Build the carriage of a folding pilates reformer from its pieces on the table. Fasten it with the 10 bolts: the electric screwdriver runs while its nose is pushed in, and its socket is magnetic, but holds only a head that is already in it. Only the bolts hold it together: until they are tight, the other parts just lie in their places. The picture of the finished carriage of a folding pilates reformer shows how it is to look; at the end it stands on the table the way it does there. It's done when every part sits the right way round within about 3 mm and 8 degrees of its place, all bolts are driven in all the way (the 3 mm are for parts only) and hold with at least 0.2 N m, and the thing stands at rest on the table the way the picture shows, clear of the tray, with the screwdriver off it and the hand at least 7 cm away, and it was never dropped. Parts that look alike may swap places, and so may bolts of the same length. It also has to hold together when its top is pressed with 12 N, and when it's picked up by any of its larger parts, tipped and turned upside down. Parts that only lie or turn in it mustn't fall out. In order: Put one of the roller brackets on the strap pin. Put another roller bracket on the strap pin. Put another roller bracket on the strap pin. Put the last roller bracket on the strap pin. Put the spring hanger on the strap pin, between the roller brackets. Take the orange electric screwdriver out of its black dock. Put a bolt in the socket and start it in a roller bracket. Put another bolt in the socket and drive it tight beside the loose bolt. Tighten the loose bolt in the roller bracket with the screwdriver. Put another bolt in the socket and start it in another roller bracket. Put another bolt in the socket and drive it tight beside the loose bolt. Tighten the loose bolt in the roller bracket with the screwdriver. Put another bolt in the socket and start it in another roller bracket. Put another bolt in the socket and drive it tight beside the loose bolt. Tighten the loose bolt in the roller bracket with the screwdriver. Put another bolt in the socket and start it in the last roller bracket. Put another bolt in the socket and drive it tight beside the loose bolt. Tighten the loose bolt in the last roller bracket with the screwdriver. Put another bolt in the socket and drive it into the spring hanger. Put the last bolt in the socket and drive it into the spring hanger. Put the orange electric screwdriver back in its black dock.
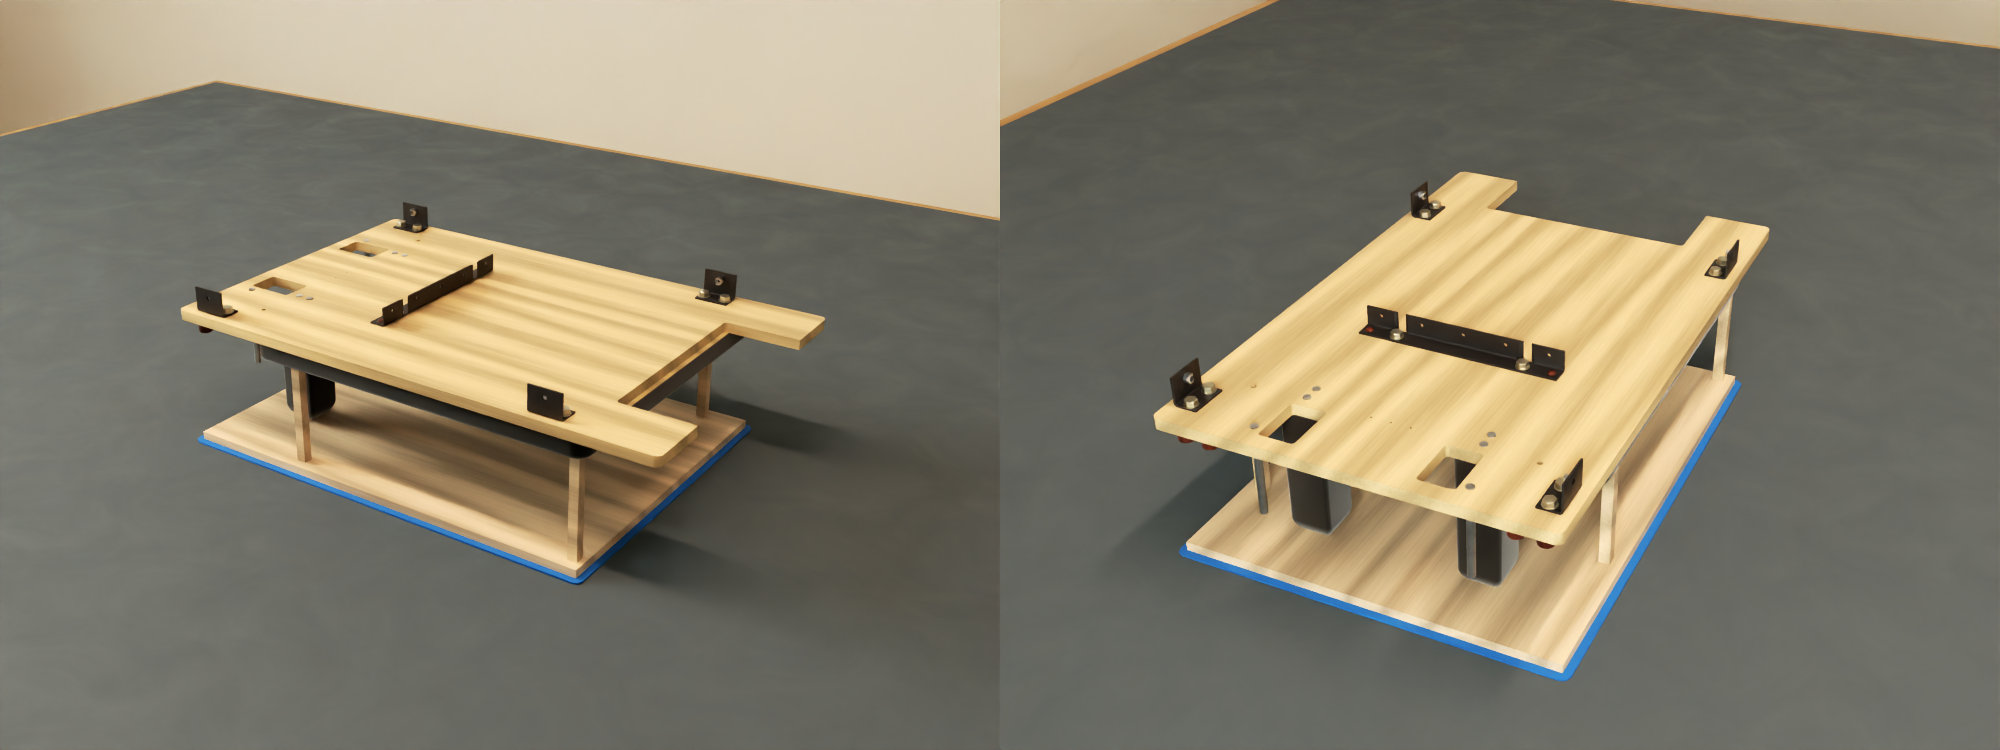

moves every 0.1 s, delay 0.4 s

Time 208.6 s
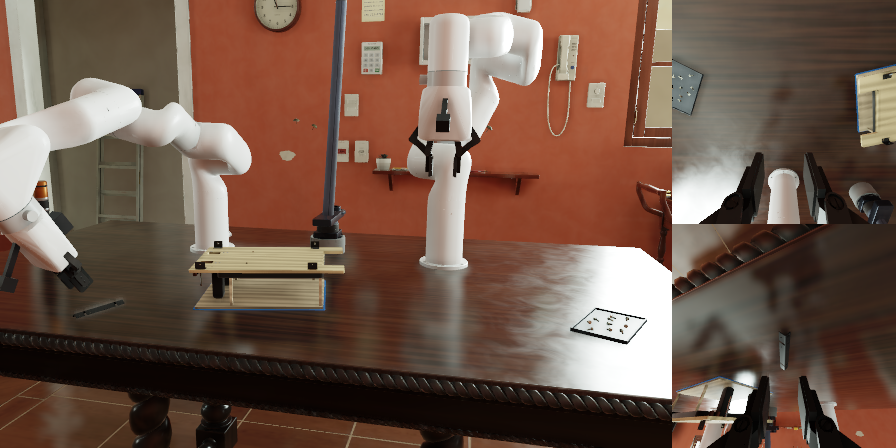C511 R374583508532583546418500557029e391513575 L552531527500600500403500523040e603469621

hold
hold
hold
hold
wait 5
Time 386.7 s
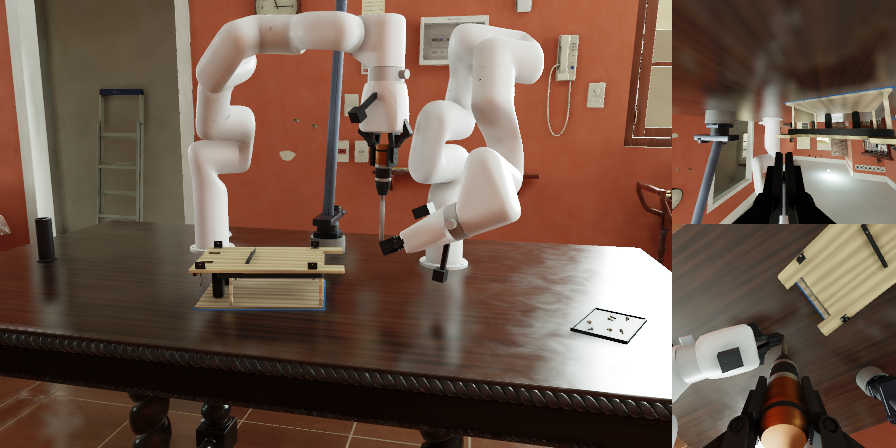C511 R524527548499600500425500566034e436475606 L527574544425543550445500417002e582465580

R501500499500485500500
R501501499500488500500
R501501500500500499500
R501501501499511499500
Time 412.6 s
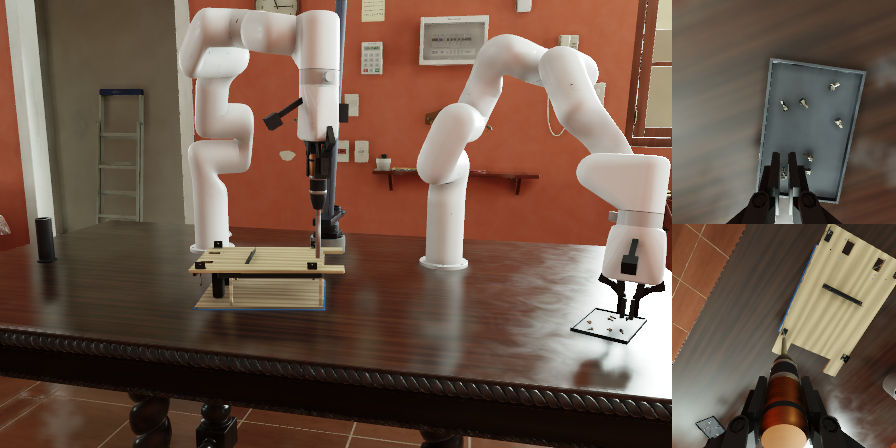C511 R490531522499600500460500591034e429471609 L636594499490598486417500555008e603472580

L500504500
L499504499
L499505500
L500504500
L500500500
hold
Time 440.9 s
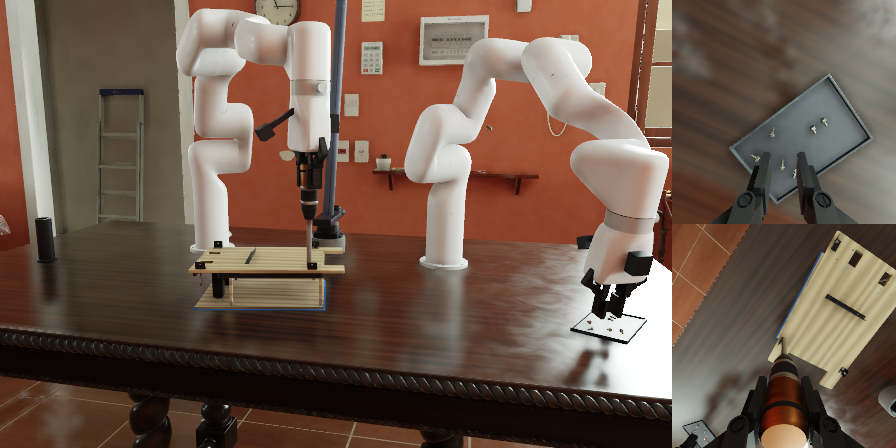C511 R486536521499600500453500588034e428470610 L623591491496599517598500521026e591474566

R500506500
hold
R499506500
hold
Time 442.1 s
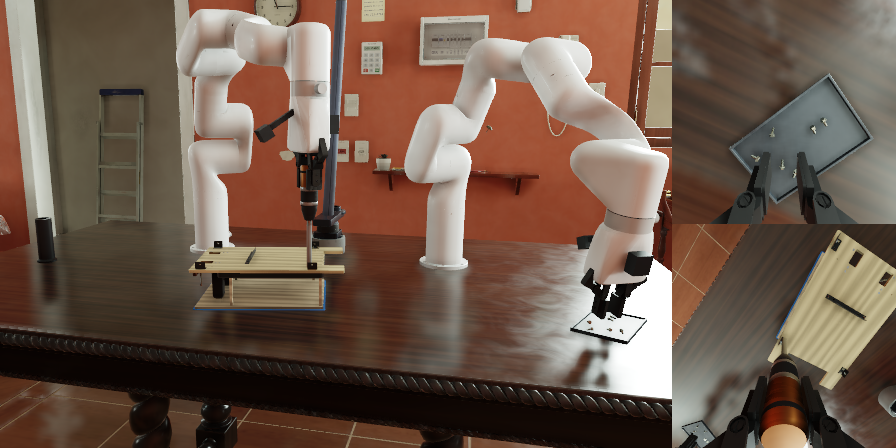C511 R486536521499600500453500588034e428470610 L623590491496599517598500521026e591474566

hold
hold
hold
R499506500
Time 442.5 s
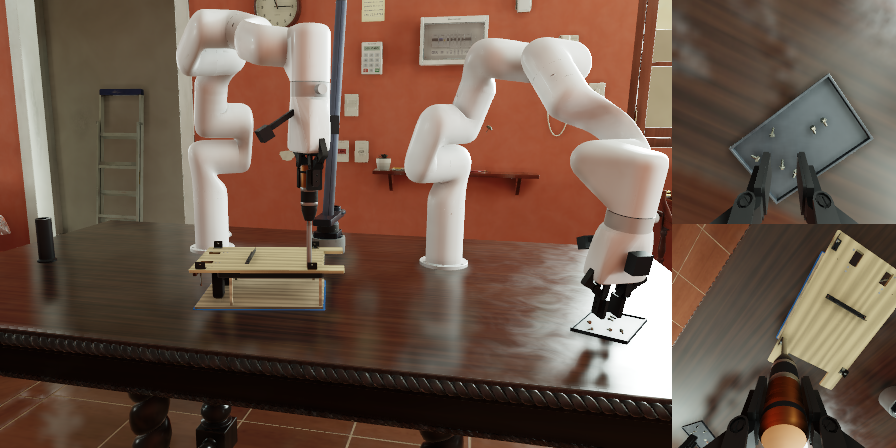C511 R486536521499600500453500588034e428470609 L623590491496599517598500521026e591474566

hold
hold
R500506500
hold
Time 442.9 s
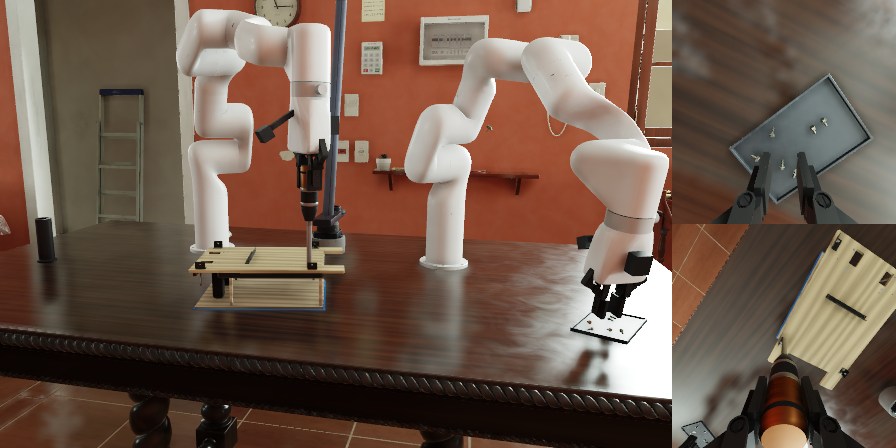C511 R486536521499600500453500588034e428470610 L623591491496599517598500521026e591474566

hold
hold
hold
hold
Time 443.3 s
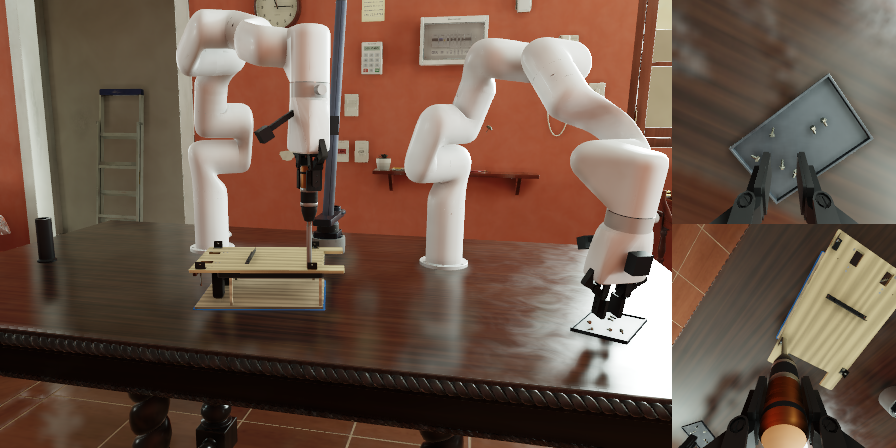C511 R486537521499600500453500588034e428470610 L623590491496599517598500521026e591474566

hold
R500504500
R500500500
R500495500
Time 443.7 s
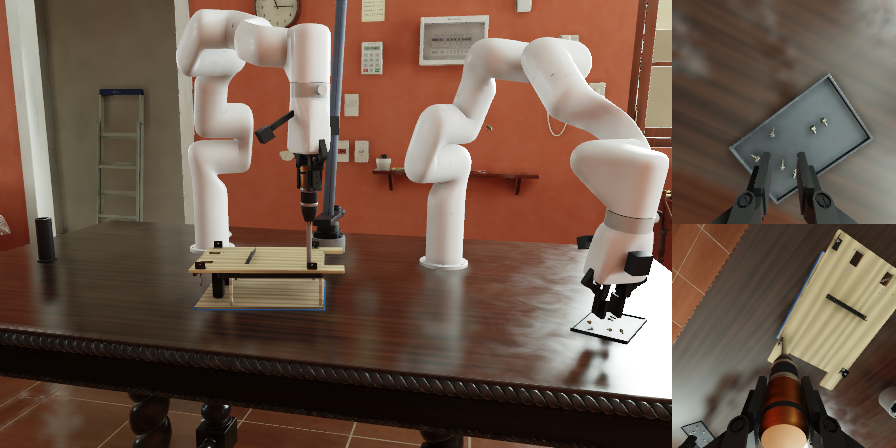C511 R486537521499600500453500588034e428470610 L623590491496599517598500521026e591474566

R500488500
R503483500
R508482501
R512493502
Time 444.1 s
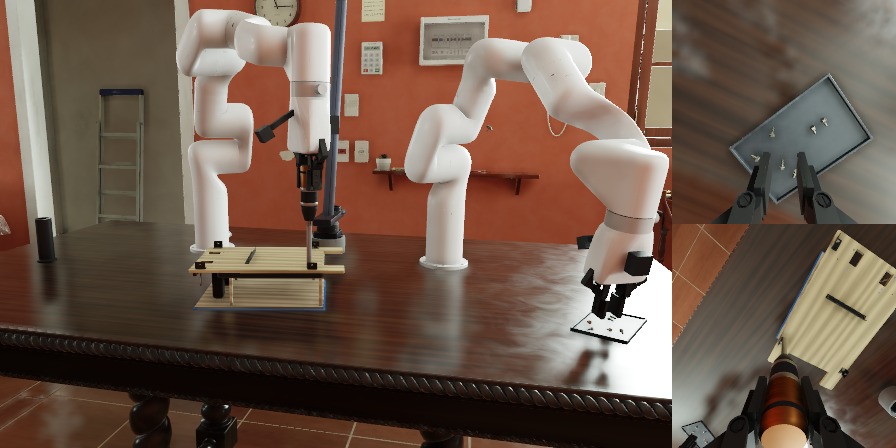C511 R486536521499600500453500588034e428470610 L623591491496599517598500521026e591474566

R511499503
R508496501
hold
hold
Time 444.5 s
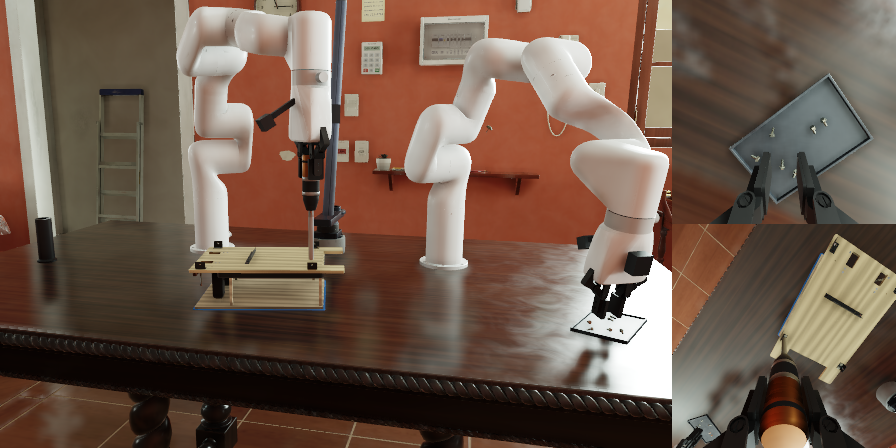C511 R488531521499600500453500588034e429471609 L623591491496599517598500521026e591474566

hold
hold
hold
hold
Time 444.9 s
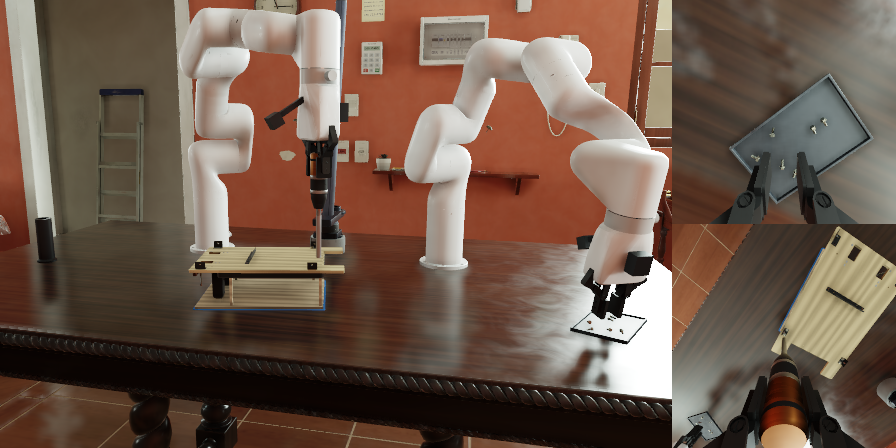C511 R490531522499600500453500588034e430471608 L623591491496599517598500521026e591474566

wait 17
R499499500500499500500
R497499499500493500500
R495500497500488500500
R496503497500491500500
R499507499
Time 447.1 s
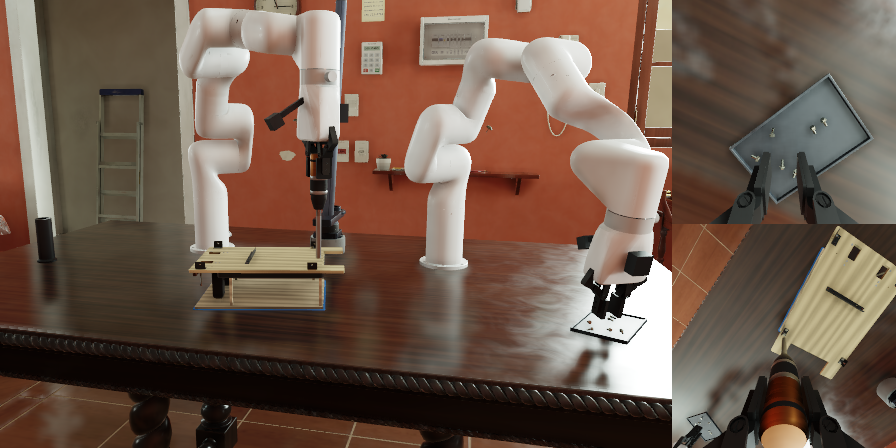C511 R490531522499600500453500588034e429471608 L623591491496599517598500521026e591474566

R501508501
R500507501
hold
hold
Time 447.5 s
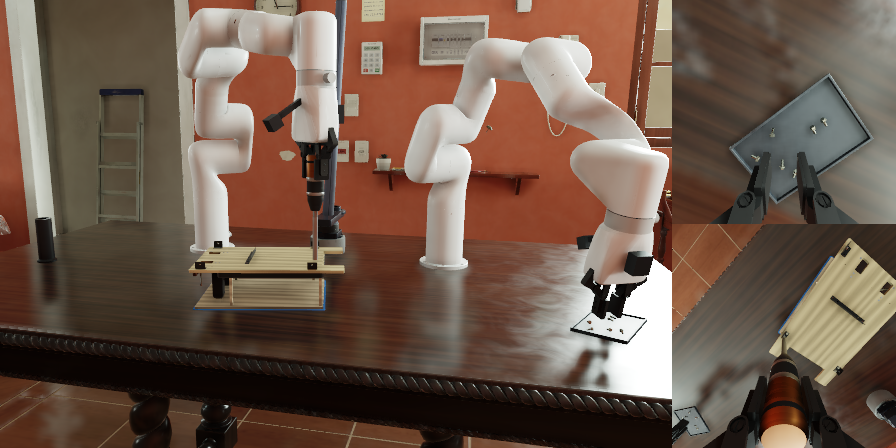C511 R489532521499600500443500582034e429471608 L623591491496599517598500521026e591474566

hold
hold
R500499500
hold
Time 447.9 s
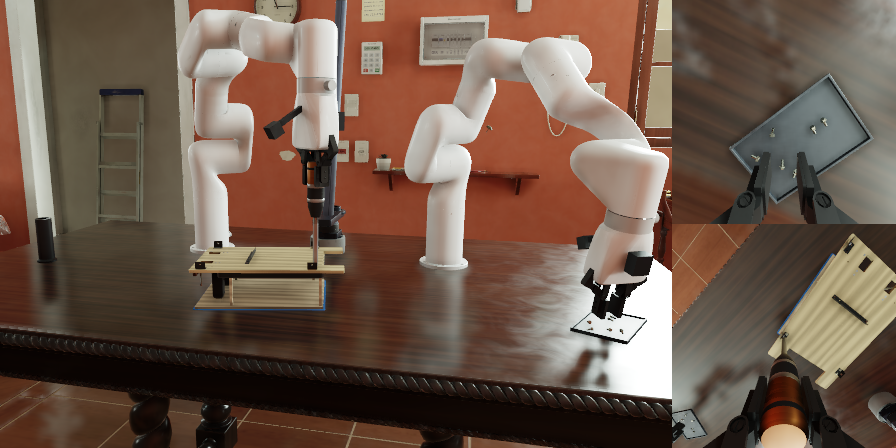C511 R489534521499600500443500582034e429471609 L623591491496599517598500521026e591474566

R500500500
hold
R500501500
R500501500
R500501500
R500501500
hold
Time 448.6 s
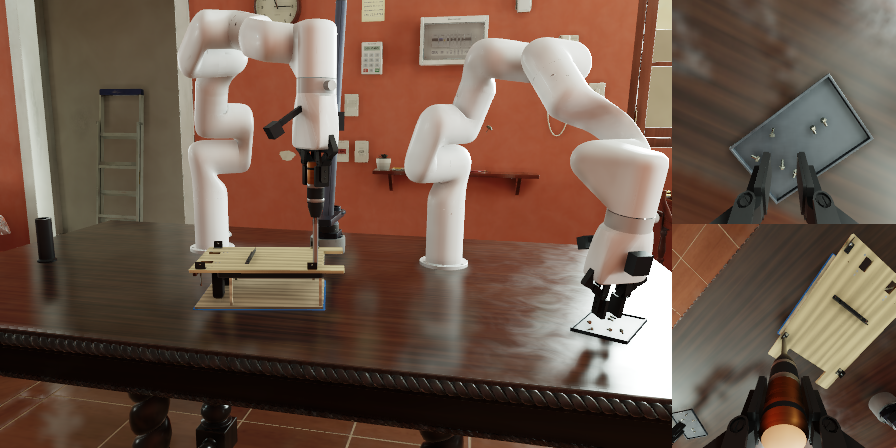C511 R489535521499600500443500582034e429471609 L623591491496599517598500521026e591474566

R500501500
R500500500
hold
R500501500
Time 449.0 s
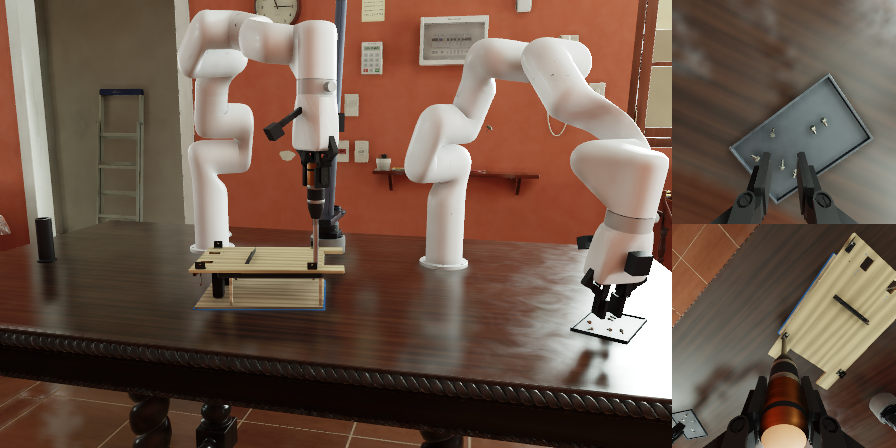C511 R489536521499600500443500582034e429471609 L623591491496599517598500521026e591474566

hold
hold
hold
hold
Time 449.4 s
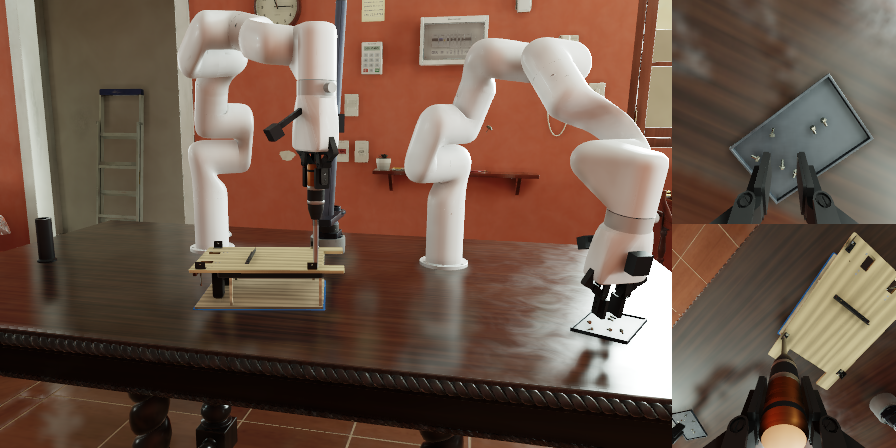C511 R489536521499600500443500582034e429471608 L623591491496599517598500521026e591474566

hold
hold
hold
hold
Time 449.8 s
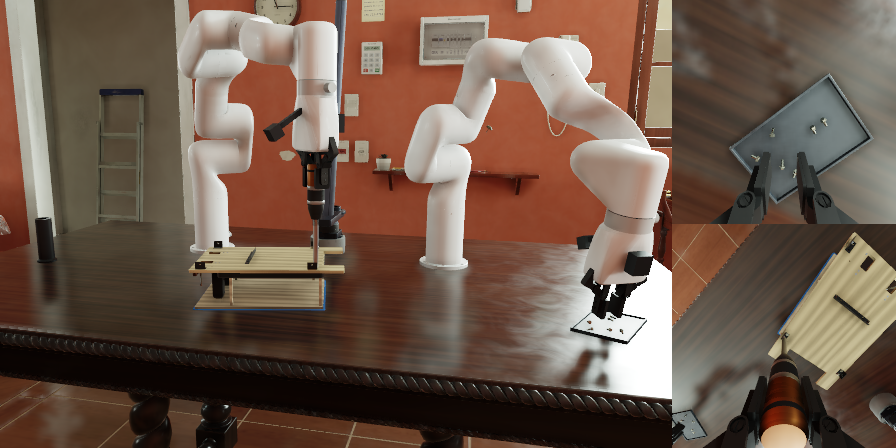C511 R489536521499600500443500582034e429471608 L623591491496599517598500521026e591474566

R500502500
R500503500
R500504500
R500504500
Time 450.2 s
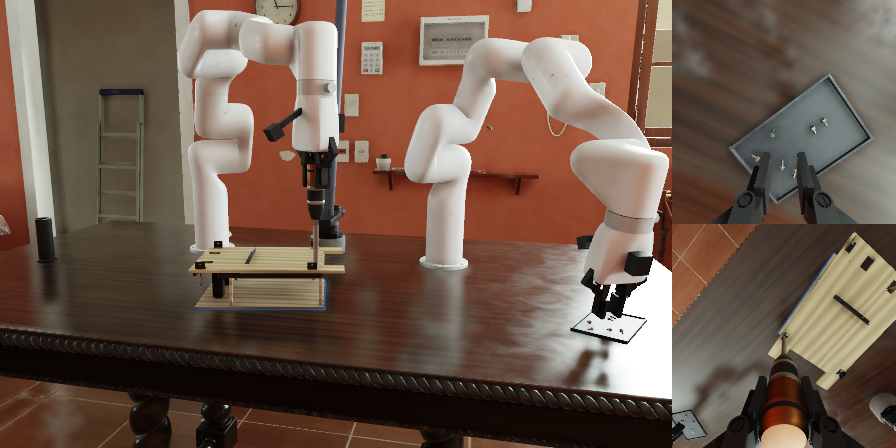C511 R489536521499600500443500582034e429471608 L623591491496599517598500521026e591474566

R500505500
hold
R500505500
hold
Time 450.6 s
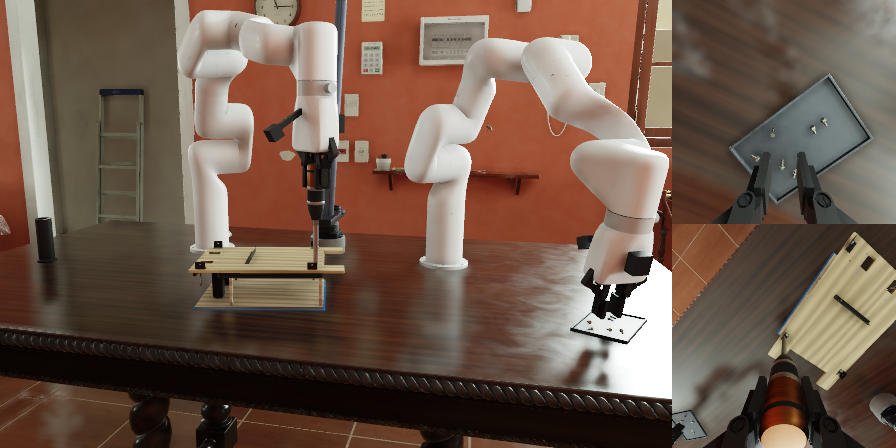C511 R489536521499600500443500582034e429471608 L623591491496599517598500521026e591474566

R500505500
R500505500
hold
R500505501
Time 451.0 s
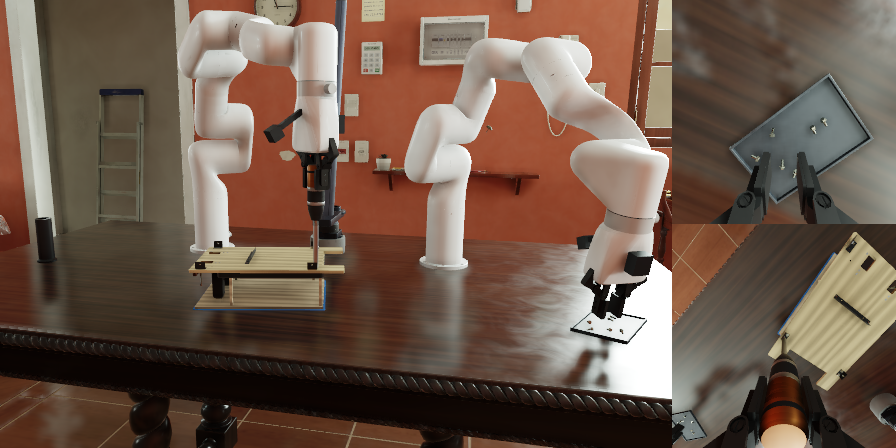C511 R489536521499600500443500582034e429471608 L623591491496599517598500521026e591474566

hold
R499505500
R499506500
R500505500500500500500
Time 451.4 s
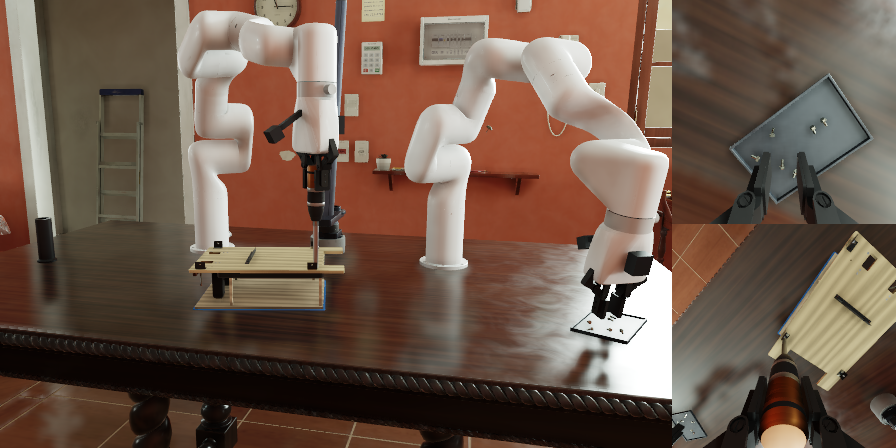C511 R489536521499600499443500582034e429471608 L623590491496599517598500521026e591474566

R500506500
hold
hold
hold
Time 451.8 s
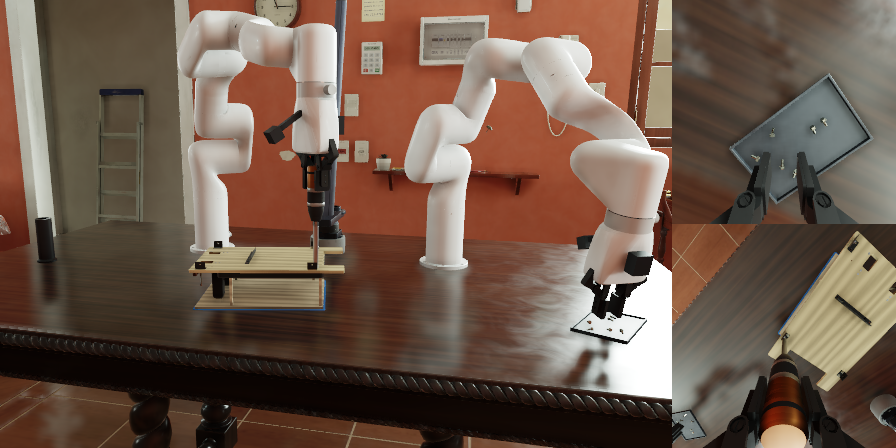C511 R489537521499600499443500582034e429471609 L623591491496599517598500521026e591474566

hold
hold
hold
hold
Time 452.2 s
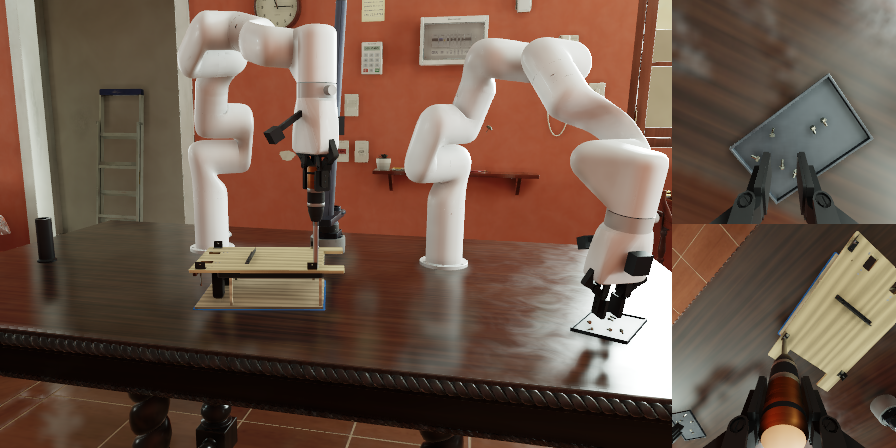C511 R489537521499600499443500582034e429471608 L623590491496599517598500521026e591474566

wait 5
Re504500503
R500503500
R500499501
R500493501
R500487501
R501483502
R503483502
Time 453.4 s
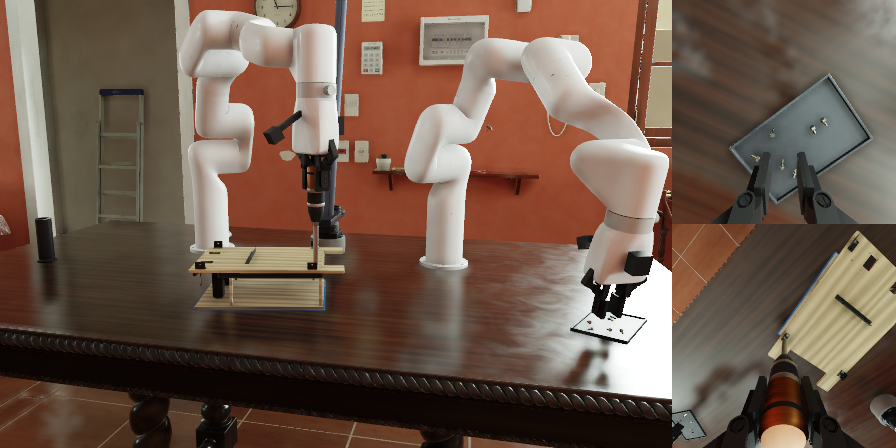C511 R489536521499600499443500582034e430471609 L623591491496599517598500521026e591474566

R503493503
R502499502
hold
R501497500
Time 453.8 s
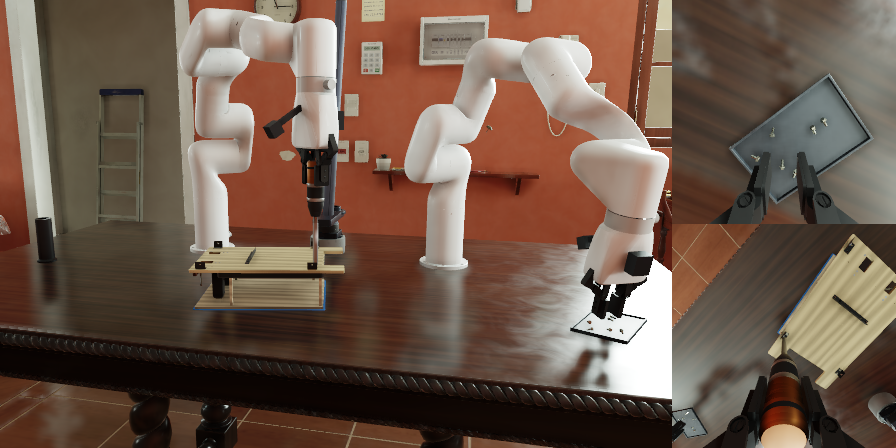C511 R489532521499600499443500582034e430470610 L623591491496599517598500521026e591474566

hold
hold
hold
hold
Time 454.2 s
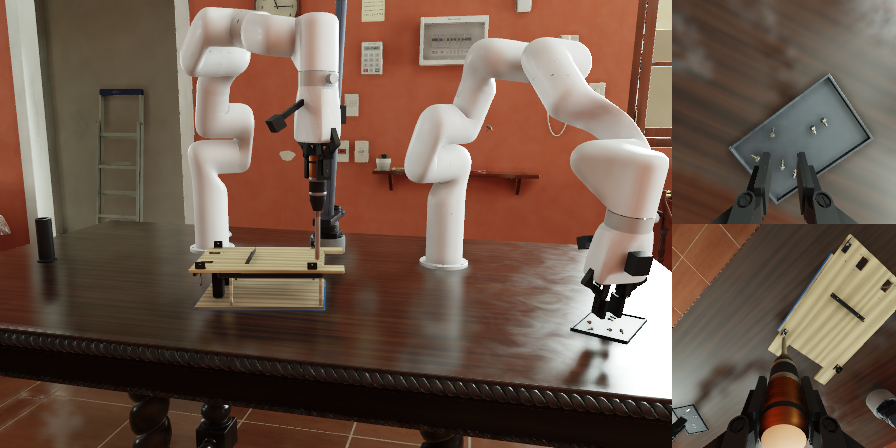C511 R490531522499600499443500582034e430470610 L623591491496599517598500521026e591474566

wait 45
L500500500500500500483
L500502500
L499505500
L499508500
L499509499
L499506499
L499503499
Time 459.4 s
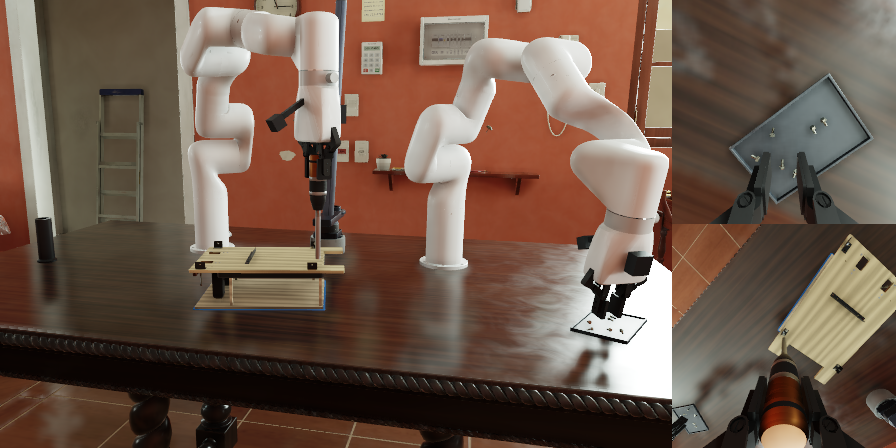C511 R490531522499600499443500582034e430470610 L623591491496599516598500521022e592475565

hold
hold
hold
hold
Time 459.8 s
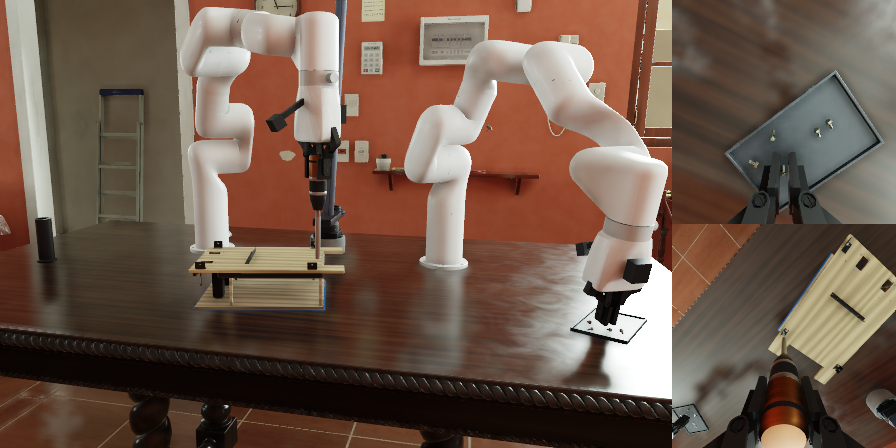C511 R490531522499600499443500582034e430470610 L623594491496599517598500521008e592476564

L500501500
L500503500
L499504500
L499504500
L500504500
L501505501
hold
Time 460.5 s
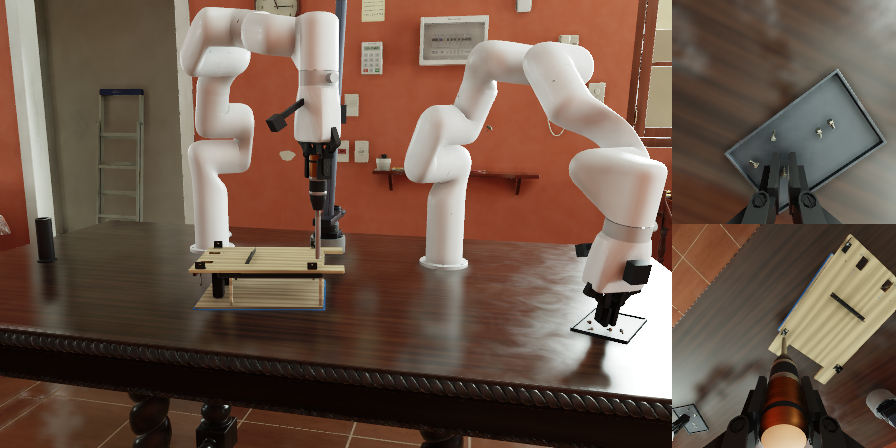C511 R490531522499600499443500582034e430470610 L623595491496599517598500521008e592476563

L500500500
hold
hold
hold
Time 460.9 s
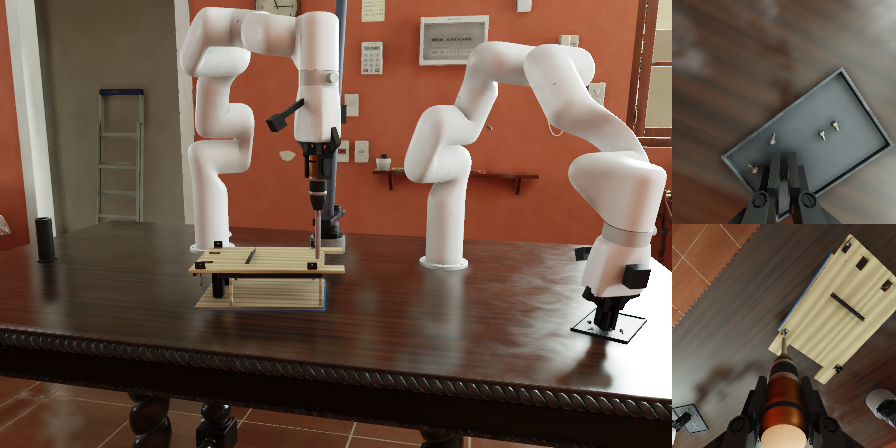C511 R490531522499600499443500582034e430470610 L623596491496599516598500521008e592476563

L500500500
hold
hold
hold
L500501501
L500501501500500500495
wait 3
L500501500500500500494
L500498500
hold
L500501500
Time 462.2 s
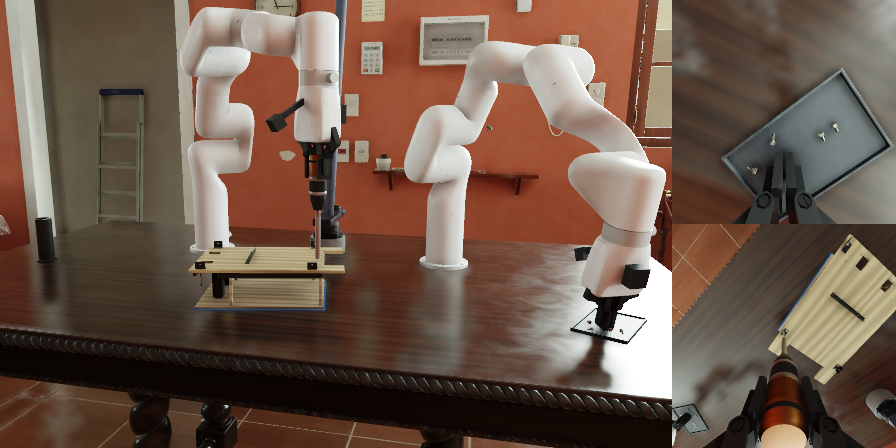C511 R490531522499600499443500582034e430470610 L623596491496599516598500521002e592476563

hold
hold
hold
hold
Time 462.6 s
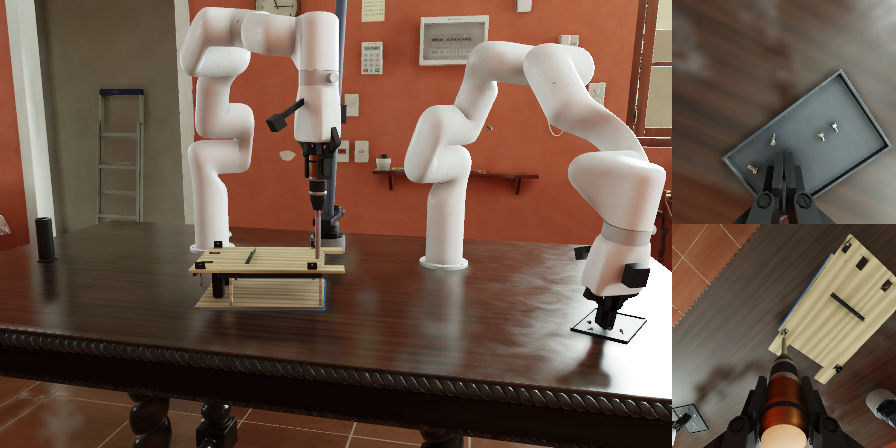C511 R490531522499600499443500582034e430470610 L623596491496599516598500521002e592476563

L500500500
R501495501 L500494500
R504489503 L500486501
R511487506 L496477502501503502500
R519491510500499500500 L489475507502507504500
R527496514 L478480511502514509500
R533495515500499500500 L468488516502521513500
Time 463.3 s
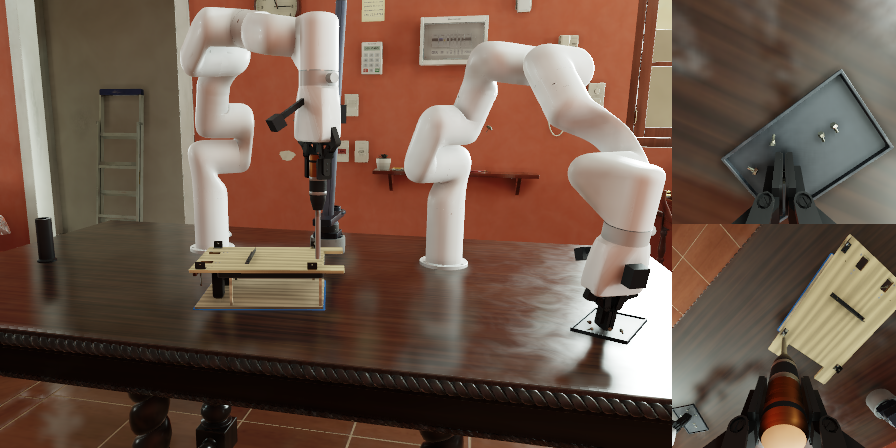C511 R490530522499600500443500582034e430470610 L622595492496599517598500521002e592475564

R536493516 L460495521502526517500
R535494517500498500500 L454494521501530520500
R529495514 L453494524499531522500
R525495510 L451495528498531523500
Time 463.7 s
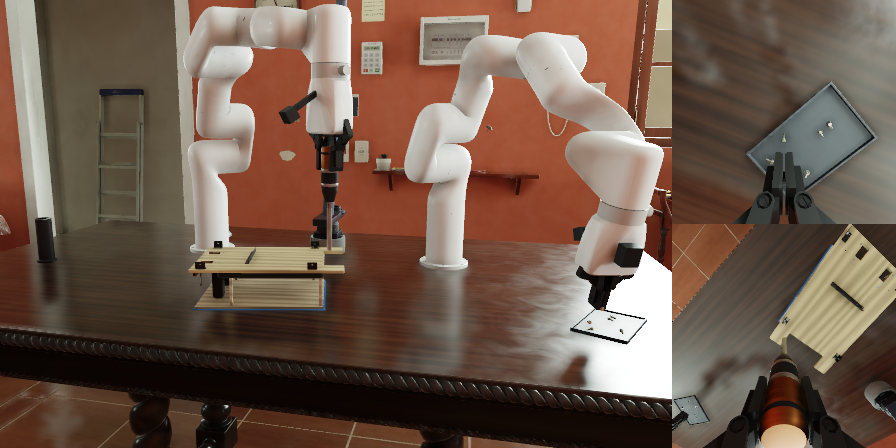C511 R499527527499600500442500581034e434472609 L616586495491598519599508506002e589471570

R518496508 L453494527496529523500
R512498506 L451494527495529524500
R506498503 L453494526494528525500e499496508
L453494525492528526500
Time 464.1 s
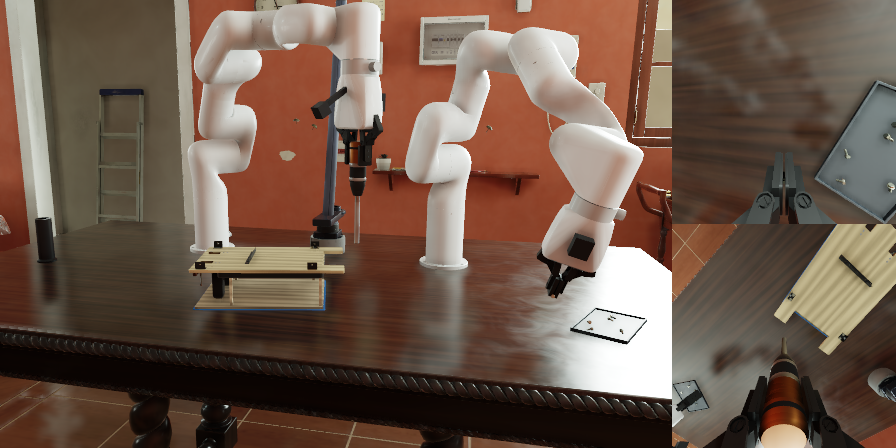C511 R512525533499600500440500580034e440476608 L597584505474592528587535465002e587468575

R500499500 L453493525491526526500
L450492527489526527500
L449492526488524528500
L450492524487522528500
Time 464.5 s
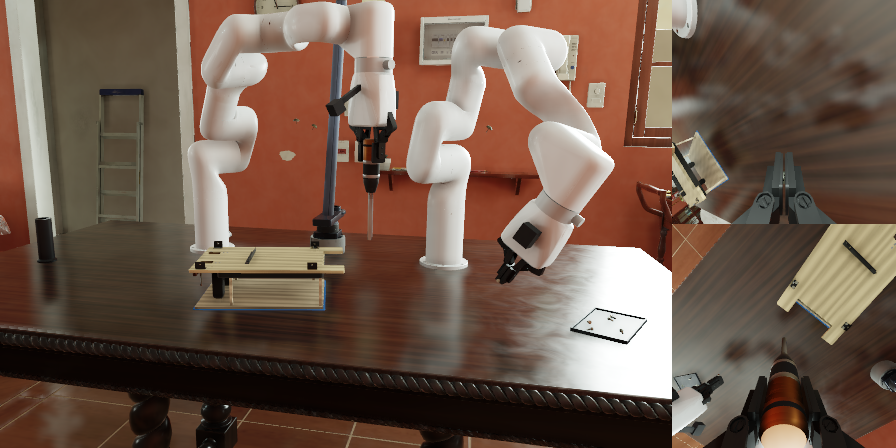C511 R517524535499600500440500580034e442477607 L578581516457583536549555432002e585466579

L449493524486522528500
L451495525485520528500
L455496524485517527500
L460496521486514524500
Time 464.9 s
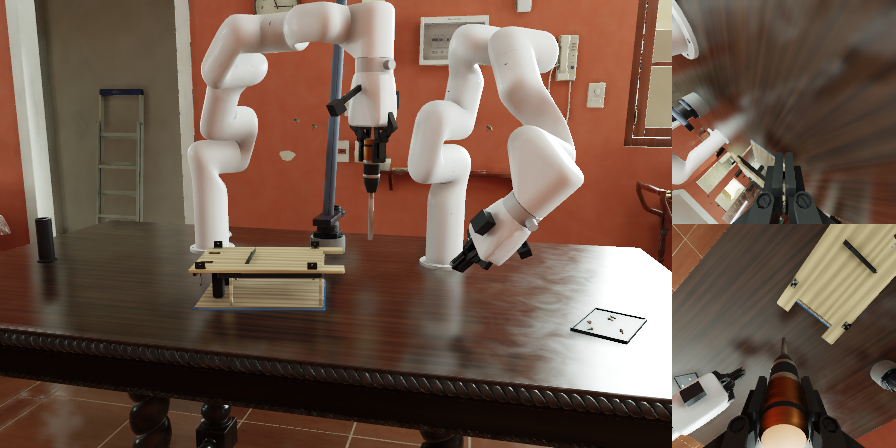C511 R517524535499600500440500580034e442477607 L557578527442569543499552415002e583464581

L467496518487511520500e502501499
L474496516490509517500
L482497511493505512500
L487499507495503508500
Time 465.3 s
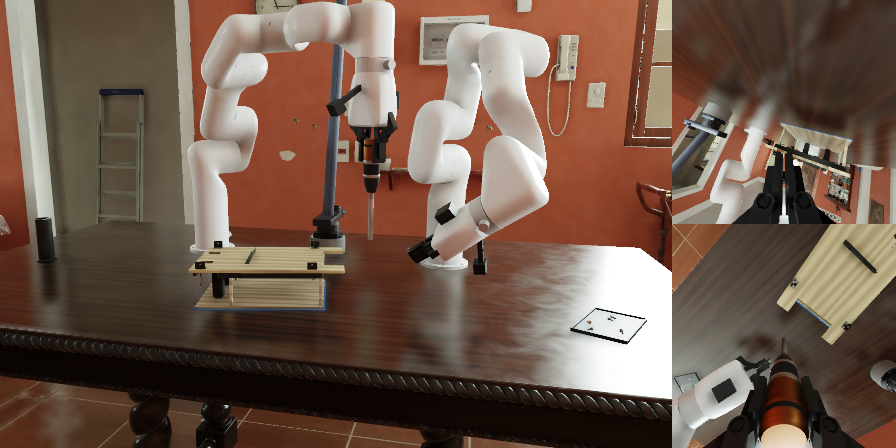C511 R517524535499600500440500580034e442477607 L538576538430553548459525412002e581464581

L493500504497502505500
L497500502499501502500
hold
hold
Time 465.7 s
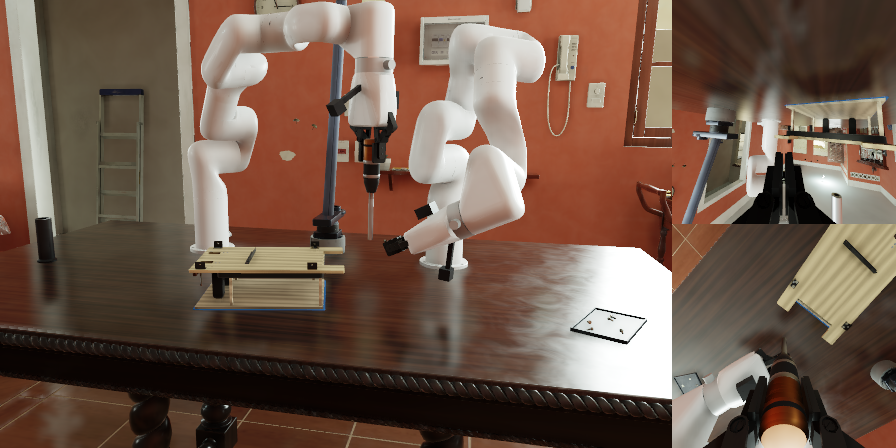C511 R517524535499600500440500580034e442477607 L528574544425544550446504416002e582465580

hold
hold
hold
hold
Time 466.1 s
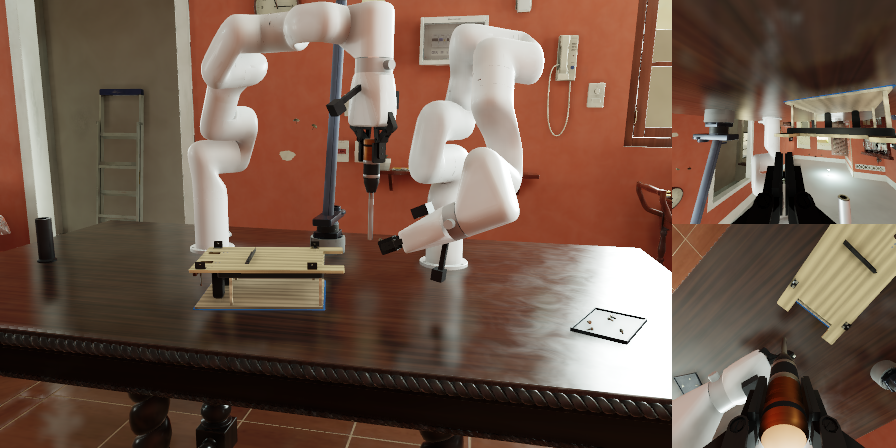C511 R517524535499600500440500580034e442477607 L526574544425542550445501417002e582465580

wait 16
R501499501
R504498505500503500500
R507497510500507500500
R510496516500510500500
R511496519500512500500
R512496520500513500500
R512496518500513500500
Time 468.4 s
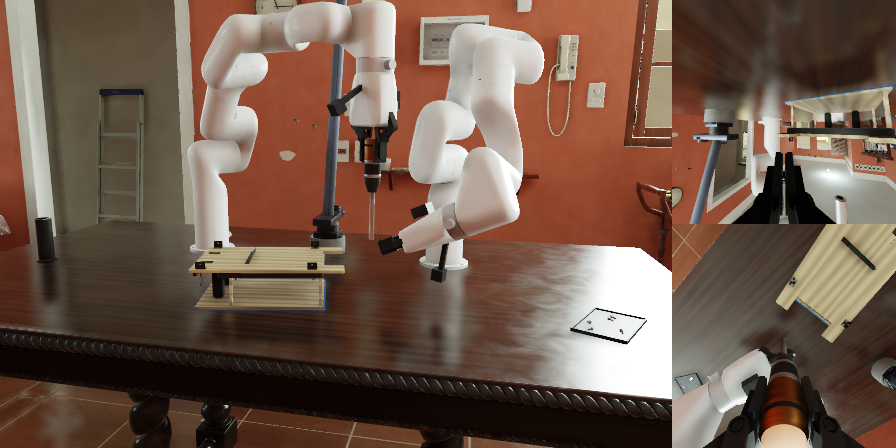C511 R519524536499600500444500583034e442477608 L526574544425542550445501417002e582465580

R510499516500511500500
R508502515500509500500
R502505509500506500500
R498506502
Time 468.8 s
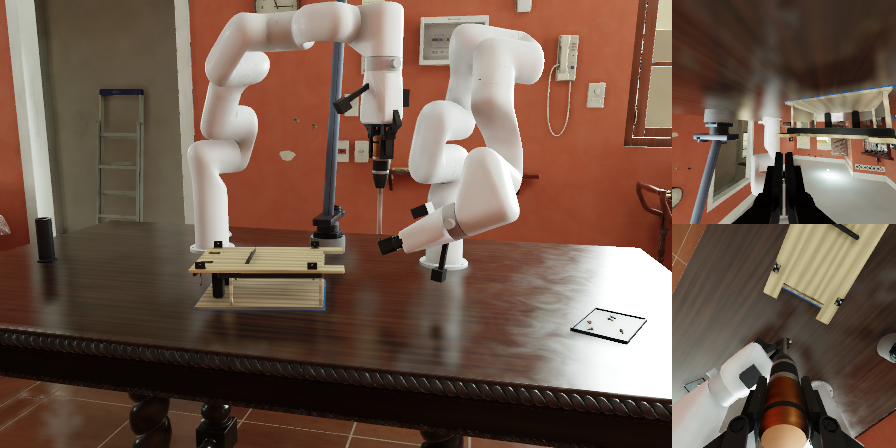C511 R524522544499600500460500592034e443476611 L526574544425542550445501417002e582465580

R497505499
hold
L501499500
L500500500
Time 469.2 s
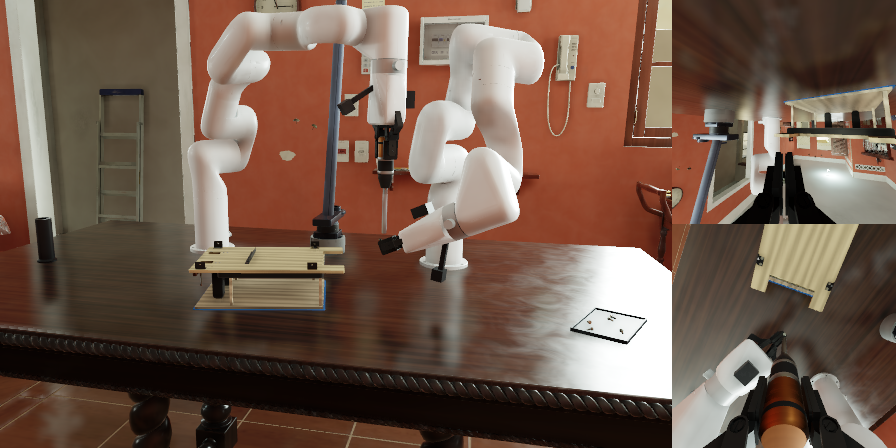C511 R525524548499600500469500595034e443474613 L526574544425542550445501417002e582465580

hold
hold
hold
hold
